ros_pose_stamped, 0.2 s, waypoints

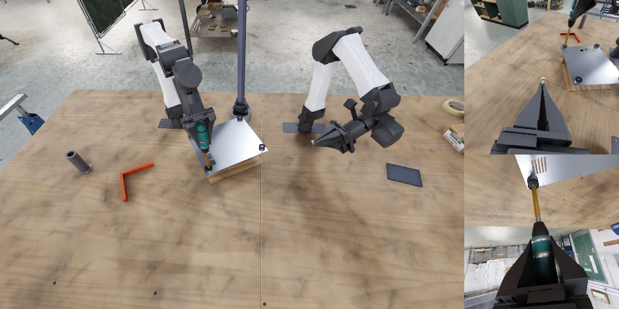R 376 -92 227, 60 35 -73, -51 86 -1, 33. L 346 254 216, 39 -81 -44, -92 -36 -16, 2. Camera 806 51 719, -62 -8 -78, -8 100 -4
right_pose: {position: {x: 0.3759, y: -0.0915, z: 0.2273}, orientation: {x: -0.245, y: 0.896, z: 0.095, w: 0.358}}
right_gripper: {position: 0.0329}
left_pose: {position: {x: 0.3462, y: 0.2541, z: 0.2160}, orientation: {x: 0.676, y: -0.513, z: 0.472, w: 0.238}}
left_gripper: {position: 0.0017}

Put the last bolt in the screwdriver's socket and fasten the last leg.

right_pose: {position: {x: 0.3754, y: -0.0901, z: 0.2274}, orientation: {x: -0.246, y: 0.896, z: 0.094, w: 0.358}}
right_gripper: {position: 0.0229}
left_gripper: {position: 0.0000}
